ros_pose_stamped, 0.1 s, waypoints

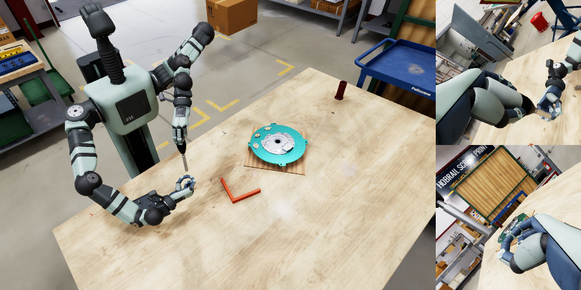R 507 -8 136, -63 76 16, 77 64 0, 0, tips 16 36 90, 16 43 90, 6 38 53, -9 36 47. L 481 7 310, 15 -18 -97, -71 66 -23, 27, tips 13 -20 104, 20 -58 105, 5 -60 105, -8 -36 47. Base. Camera 1116 -308 983, -55 42 -72, 66 75 -7
right_pose: {position: {x: 0.5065, y: -0.0082, z: 0.1357}, orientation: {x: -0.275, y: -0.585, z: -0.325, w: 0.690}}
right_gripper: {position: 0.0000}
right_thumb: {thumb_x: 0.0159, thumb_y: 0.0361, thumb_z: 0.0899}
right_index: {index_x: 0.0164, index_y: 0.0430, index_z: 0.0905}
right_middle: {middle_x: 0.0058, middle_y: 0.0380, middle_z: 0.0526}
right_ring: {ring_x: -0.0088, ring_y: 0.0359, ring_z: 0.0467}
left_pose: {position: {x: 0.4809, y: 0.0070, z: 0.3096}, orientation: {x: -0.396, y: 0.911, z: -0.113, w: 0.031}}
left_gripper: {position: 0.0267}
left_thumb: {thumb_x: 0.0128, thumb_y: -0.0197, thumb_z: 0.1041}
left_index: {index_x: 0.0205, index_y: -0.0584, index_z: 0.1054}
left_middle: {middle_x: 0.0052, middle_y: -0.0596, middle_z: 0.1055}
left_ring: {ring_x: -0.0085, ring_y: -0.0359, ring_z: 0.0469}
base: {forward: 0.0000, left: 0.0000, turn_left: 0.000}

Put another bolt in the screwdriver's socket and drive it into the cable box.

right_pose: {position: {x: 0.5056, y: -0.0076, z: 0.1353}, orientation: {x: -0.275, y: -0.586, z: -0.325, w: 0.689}}
right_thumb: {thumb_x: 0.0165, thumb_y: 0.0455, thumb_z: 0.0837}
right_index: {index_x: 0.0180, index_y: 0.0343, index_z: 0.0853}
right_middle: {middle_x: 0.0058, middle_y: 0.0380, middle_z: 0.0534}
left_pose: {position: {x: 0.4790, y: 0.0078, z: 0.3121}, orientation: {x: -0.394, y: 0.911, z: -0.117, w: 0.033}}
left_gripper: {position: 0.0116}
left_thumb: {thumb_x: 0.0166, thumb_y: -0.0484, thumb_z: 0.0932}
left_index: {index_x: 0.0185, index_y: -0.0441, index_z: 0.1013}
left_middle: {middle_x: 0.0046, middle_y: -0.0447, middle_z: 0.0995}
